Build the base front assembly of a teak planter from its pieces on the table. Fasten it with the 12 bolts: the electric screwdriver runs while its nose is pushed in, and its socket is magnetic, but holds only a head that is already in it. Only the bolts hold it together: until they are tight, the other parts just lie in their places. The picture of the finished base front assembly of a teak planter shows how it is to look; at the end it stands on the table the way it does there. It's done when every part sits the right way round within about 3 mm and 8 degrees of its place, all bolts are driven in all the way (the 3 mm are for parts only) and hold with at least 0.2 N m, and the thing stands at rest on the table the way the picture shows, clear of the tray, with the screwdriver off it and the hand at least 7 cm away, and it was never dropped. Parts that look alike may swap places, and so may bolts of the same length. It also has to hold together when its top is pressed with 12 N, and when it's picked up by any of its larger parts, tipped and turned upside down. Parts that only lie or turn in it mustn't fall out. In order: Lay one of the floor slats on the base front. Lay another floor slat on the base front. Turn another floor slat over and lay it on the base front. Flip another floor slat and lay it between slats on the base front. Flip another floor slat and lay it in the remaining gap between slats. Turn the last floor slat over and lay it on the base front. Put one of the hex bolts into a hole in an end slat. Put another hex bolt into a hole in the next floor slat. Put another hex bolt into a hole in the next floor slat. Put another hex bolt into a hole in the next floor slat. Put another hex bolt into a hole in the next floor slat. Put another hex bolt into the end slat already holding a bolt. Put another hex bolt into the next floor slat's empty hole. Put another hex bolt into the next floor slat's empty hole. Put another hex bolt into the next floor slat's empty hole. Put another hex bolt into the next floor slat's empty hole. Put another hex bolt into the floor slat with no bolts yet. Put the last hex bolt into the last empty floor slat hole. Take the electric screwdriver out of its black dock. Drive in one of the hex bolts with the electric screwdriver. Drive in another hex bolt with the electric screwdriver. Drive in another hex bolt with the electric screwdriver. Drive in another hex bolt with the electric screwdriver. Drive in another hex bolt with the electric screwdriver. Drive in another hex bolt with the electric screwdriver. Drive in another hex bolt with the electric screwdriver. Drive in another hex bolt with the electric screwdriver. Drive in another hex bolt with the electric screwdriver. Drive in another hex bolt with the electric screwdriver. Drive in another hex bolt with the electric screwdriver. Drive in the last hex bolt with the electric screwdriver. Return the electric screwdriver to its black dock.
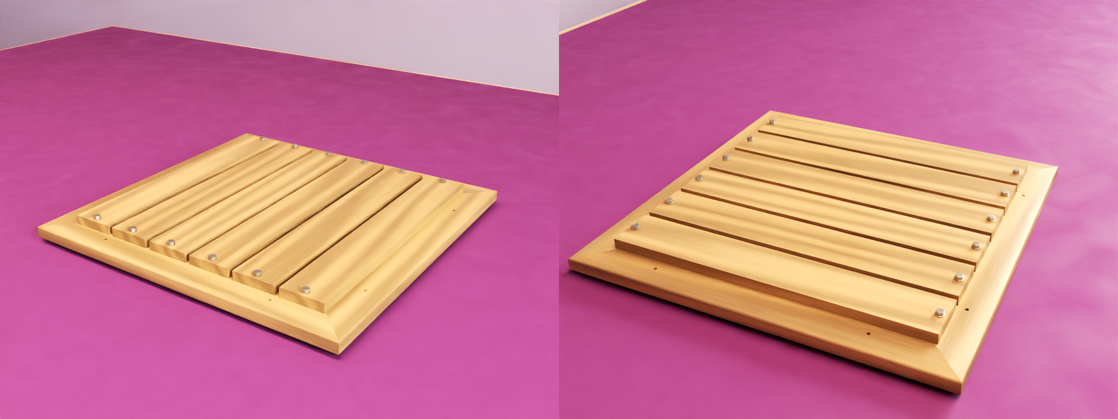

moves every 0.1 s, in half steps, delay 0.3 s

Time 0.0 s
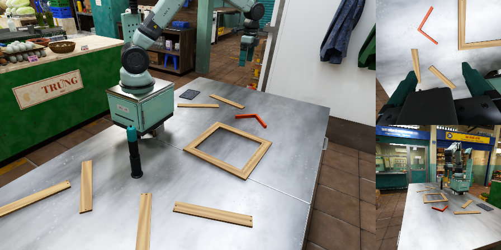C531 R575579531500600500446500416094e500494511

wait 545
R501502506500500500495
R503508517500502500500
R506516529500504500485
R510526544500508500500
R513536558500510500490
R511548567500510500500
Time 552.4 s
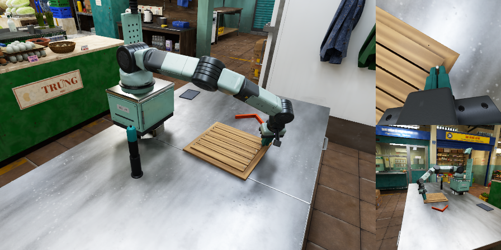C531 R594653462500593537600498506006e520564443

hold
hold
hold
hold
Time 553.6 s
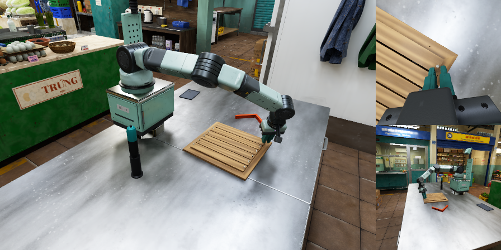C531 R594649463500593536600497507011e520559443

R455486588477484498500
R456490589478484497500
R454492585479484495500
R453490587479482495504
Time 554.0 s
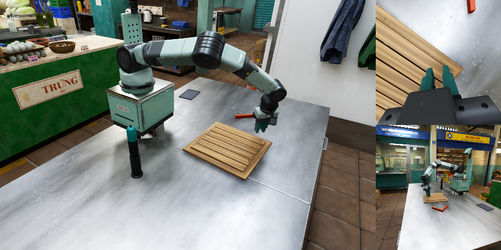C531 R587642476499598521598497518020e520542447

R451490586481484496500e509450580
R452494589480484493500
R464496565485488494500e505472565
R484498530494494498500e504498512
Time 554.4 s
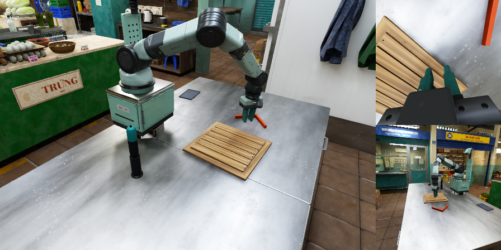C531 R577639495501600505595497531024e522527463

Re503516478
R491502520496496499504
R472504556486490495500
R460504584481486492500
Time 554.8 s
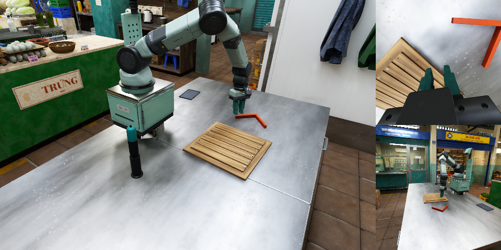C531 R569638508505600494592498540024e523521475

R452504591480484491500
R451500586481484489497
R448500588481482489500
R449498589481482489500
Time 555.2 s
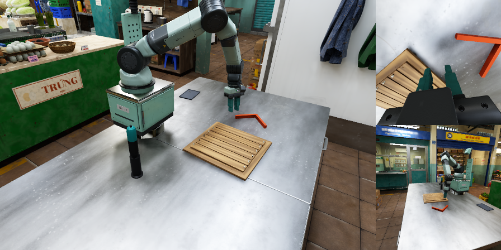C531 R564639519509599487589498546028e524520487

R455496588481484489500
R457496588484484488500
R454498592482484487500
R452502591482484487500
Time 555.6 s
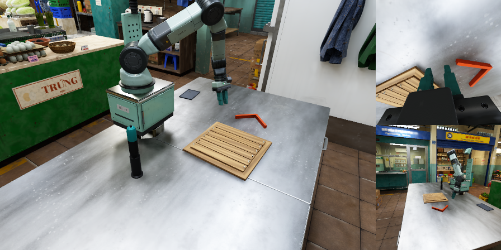C531 R553639538520595475582498557025e522518510

R448504593483484486500e470530594
R451502590486484485500
R453502594486482485500
R455502591484482484500
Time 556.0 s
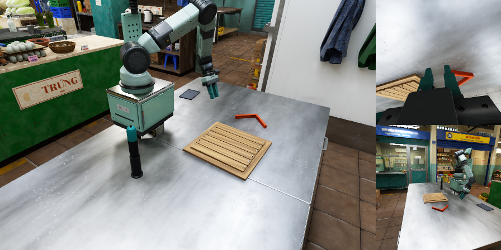C531 R543639558532588465574499567025e517521532

R454504585484484484500
R451508586487484484500
R450512592487482484500
R452514589486484482500
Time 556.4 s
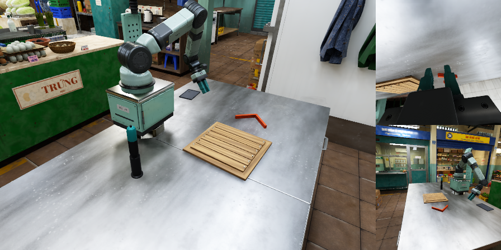C531 R532639579547579461565499576025e507528552

R450514592487482481500
R454514585489482480500
R451516586491482481500e429574552
R454520578491484481500
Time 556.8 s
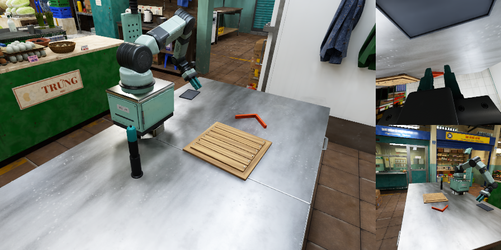C531 R521642598561568459555500583025e494540569

R462524564492486484500
R473526545493486485500e457568519
R487526522495490489500e487556505
R497522508499494494500
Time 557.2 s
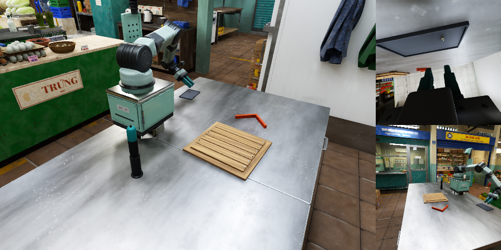C531 R511645617575555463544500590025e477556581

hold
hold
R501500498500500500500
hold
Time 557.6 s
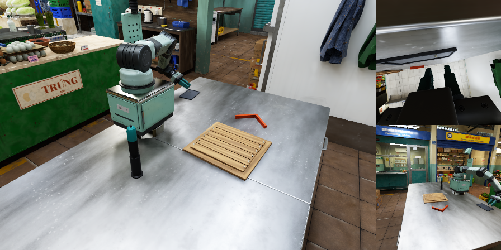C531 R507651623581547467538501593025e471568584

R500500500
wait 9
R500500500500500500487
R504506498500498500500
R506514495500494500500
R506520495
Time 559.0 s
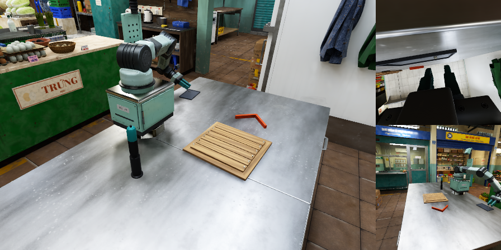C531 R507651623582547467537500593025e471568584

R504524498
R502520501500498500500
R500516500e504514498
hold
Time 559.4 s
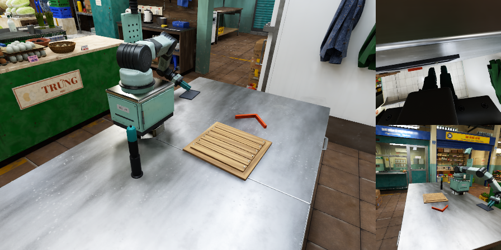C531 R508654622583547469535500594012e472569583

hold
hold
R500502500499500502488
hold
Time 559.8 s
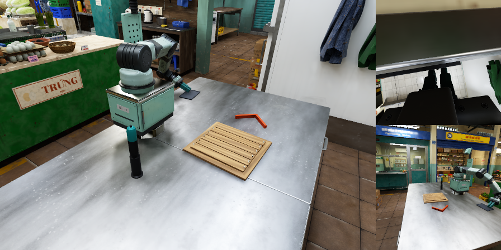C531 R508656622583547470534500594012e472572583

hold
hold
hold
hold
hold
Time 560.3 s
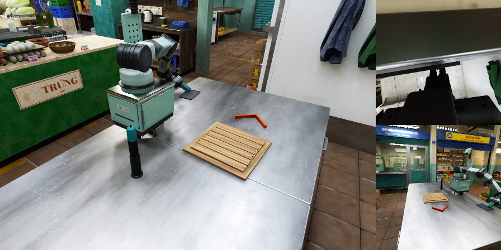C531 R508656622583547470534501594006e472572583

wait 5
R498498499502500501500
R500484500502502504500
R503466495503504507500
R506454482505508511500
R511452461507512517500
R518458437510514524500
R525466417513516526500
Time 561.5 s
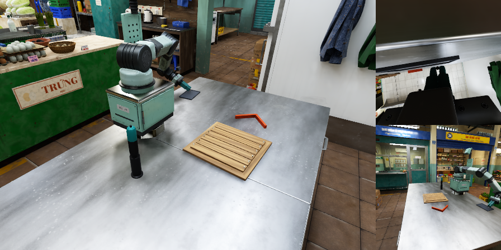C531 R508653622581550470535500594006e474567583

R528476409513518526500e590420429
R529482408513518526500
R528482405516518526500
R527484404516518526500
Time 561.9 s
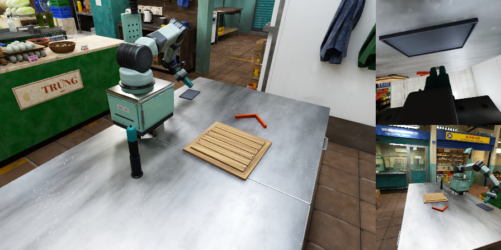C531 R512644609569564467544499590006e489548574

R528488405516516526500
R533492406517516524500e562452392
R532494407517516524500
R526494408518516523500
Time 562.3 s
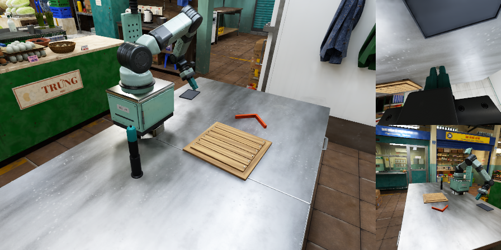C531 R518640588551580468555499583006e506532556

R524494407519516521500
R526496405521516522500
R524498407521516522500
R524500407521516519500
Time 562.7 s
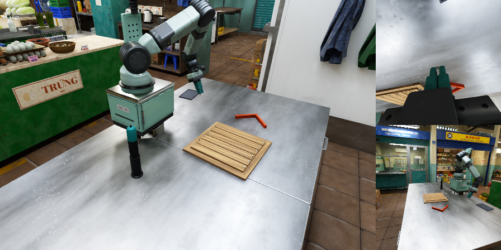C531 R525638568532591474565499576006e517522532

R523498409521516519500e505488371
R522498410521516519500
R527502406522516518500
R531506404523514516500
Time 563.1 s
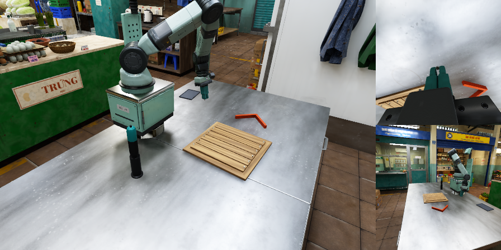C531 R530638547514598487574498568006e521516506

R529510408524514515500
R523512409526516516500
R523514413524516515500
R521514422524514512500e463564376
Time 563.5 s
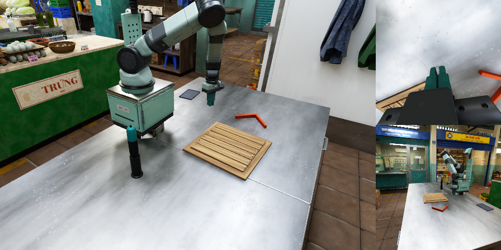C531 R536638527500600502581499559006e520516477

R517514434522512511500
R512516452516510509500
R508520471513506506500
R504520491508504503500
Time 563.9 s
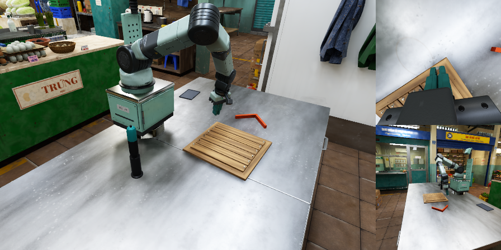C531 R541641508490597522588498548006e513527447

R502512497
R501504498
R500500500500500500500
hold
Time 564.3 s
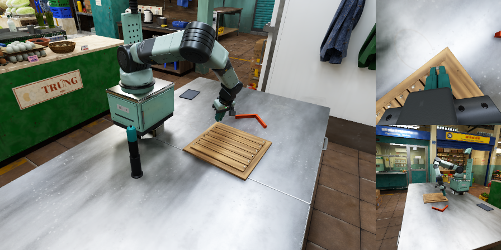C531 R543645501487594532590498543006e509537436

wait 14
R503506500
R508514499
R508520499
R506522499
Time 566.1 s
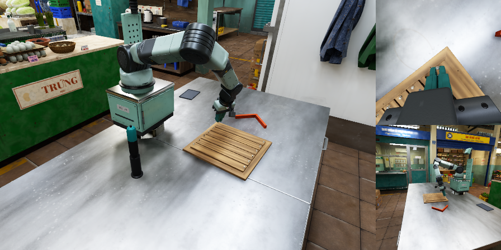C531 R543645501487594532590498543006e509538436

R503520500
R498516499
R498512499
R500508500
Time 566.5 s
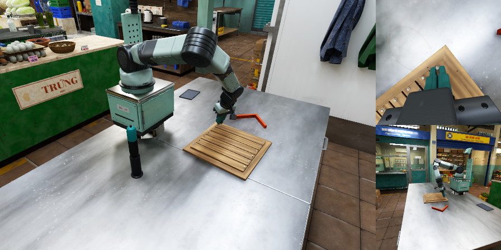C531 R545649501487594532590498543006e511541437

hold
R500502500
R500504500
R500504500
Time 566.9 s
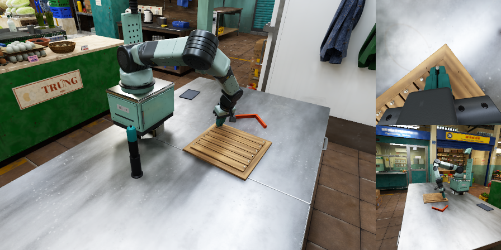C531 R545652501487594532590498543006e512543437

R500504500
R500504500
R500504500
hold
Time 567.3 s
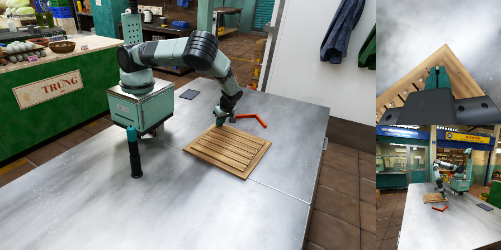C531 R545652501487594532590498543006e512543437

R500504500
hold
hold
hold
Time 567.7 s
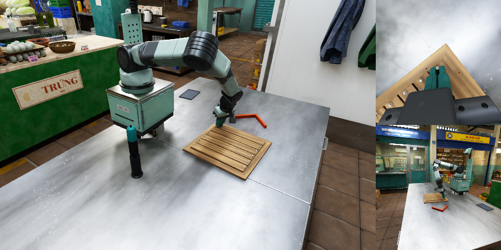C531 R545653501487594532590498543006e512543437

hold
hold
hold
hold
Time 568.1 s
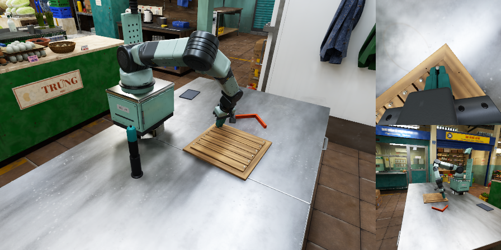C531 R545653501487594532590498543006e512543437

hold
hold
hold
hold
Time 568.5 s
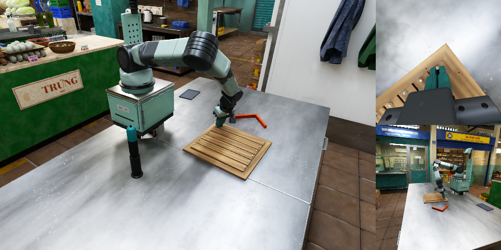C531 R545653501487594532590498543006e512543437

hold
hold
hold
hold
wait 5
